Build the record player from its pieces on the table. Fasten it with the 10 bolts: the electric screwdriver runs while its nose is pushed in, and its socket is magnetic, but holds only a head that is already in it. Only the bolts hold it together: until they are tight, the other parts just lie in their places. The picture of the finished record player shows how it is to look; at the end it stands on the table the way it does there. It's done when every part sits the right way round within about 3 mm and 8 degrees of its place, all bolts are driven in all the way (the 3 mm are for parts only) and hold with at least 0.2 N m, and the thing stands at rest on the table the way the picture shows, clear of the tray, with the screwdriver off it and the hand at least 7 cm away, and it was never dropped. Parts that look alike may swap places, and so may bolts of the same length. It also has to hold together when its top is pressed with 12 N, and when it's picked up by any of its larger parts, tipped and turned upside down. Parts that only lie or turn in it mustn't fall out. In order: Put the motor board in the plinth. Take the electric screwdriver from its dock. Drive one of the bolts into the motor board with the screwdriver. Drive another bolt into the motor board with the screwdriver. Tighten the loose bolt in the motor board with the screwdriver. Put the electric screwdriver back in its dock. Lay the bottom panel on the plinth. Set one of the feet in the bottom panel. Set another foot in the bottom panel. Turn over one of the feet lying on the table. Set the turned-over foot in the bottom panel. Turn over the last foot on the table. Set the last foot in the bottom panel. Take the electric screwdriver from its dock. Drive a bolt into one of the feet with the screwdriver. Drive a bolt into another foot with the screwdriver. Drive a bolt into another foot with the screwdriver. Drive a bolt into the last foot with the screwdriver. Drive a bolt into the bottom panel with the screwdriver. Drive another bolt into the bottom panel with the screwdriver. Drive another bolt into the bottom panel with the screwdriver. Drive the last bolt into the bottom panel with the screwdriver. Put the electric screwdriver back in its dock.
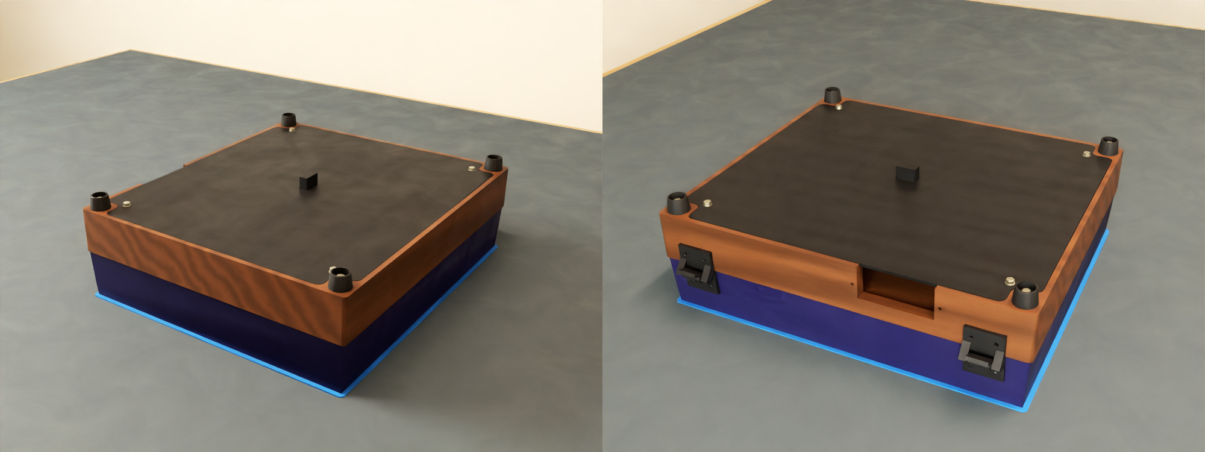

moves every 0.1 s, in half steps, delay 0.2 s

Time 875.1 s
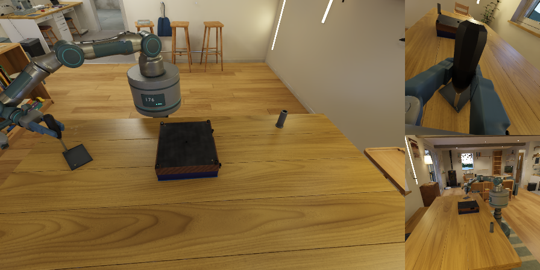C541 R342641407591534476474499403031e347576479

hold
hold
hold
hold
hold
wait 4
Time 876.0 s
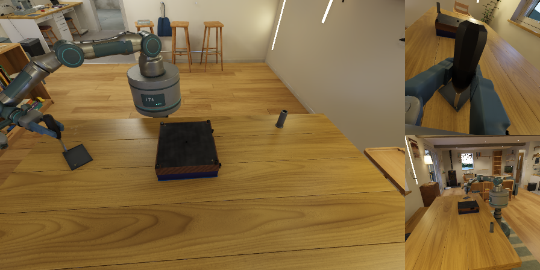C541 R341641407591534475474499403031e347576479

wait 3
R504496505
R505494506
R505490506
R505486506
R504484509496502501500
R505484514491504502500
R504482522484506505500
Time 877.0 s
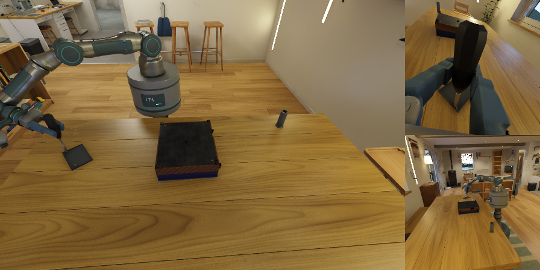C541 R342640408590535475474498403031e348572479

R509480528478506507500
R514478535472510509500
R520480535470512510500
R521486534470512513500
R524492532472512516500
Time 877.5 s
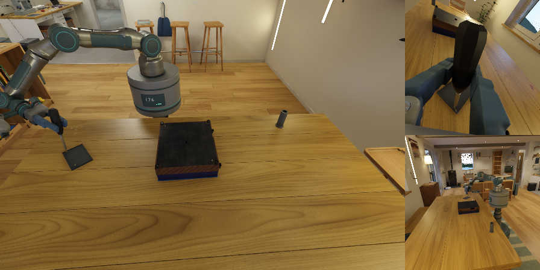C541 R344636414586533461467478408031e347553486

R526496528475514519500
R531500524476514521500
R535504519478512524500
R537510515481512527500
R539516511486514531500
